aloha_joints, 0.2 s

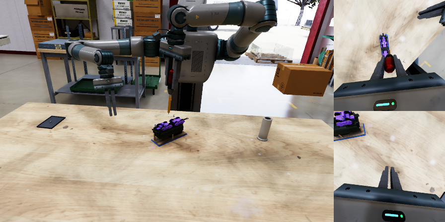R joints 80 78 -80 130 -99 73 30, 503 -364 78, 31 18 -94, 40 -91 -4, 8. L joints 118 5 -100 85 123 -84 32, 543 -93 252, -7 -5 -100, -70 -71 9, 30. Torso joints 572. Base. Camera 1369 -67 527, -90 -4 -44, -7 100 4
[2.052, 0.087, -1.742, 1.490, 2.140, -1.461, 0.557, 0.24, 1.397, 1.369, -1.388, 2.275, -1.724, 1.266, 0.518, 0.06, 0.572, 0.000, 0.000, 0.000]

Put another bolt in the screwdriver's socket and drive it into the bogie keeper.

[2.100, 0.125, -1.777, 1.632, 2.098, -1.419, 0.633, 0.16, 1.389, 1.427, -1.386, 2.146, -1.642, 1.311, 0.393, 0.07, 0.572, 0.000, 0.000, 0.000]
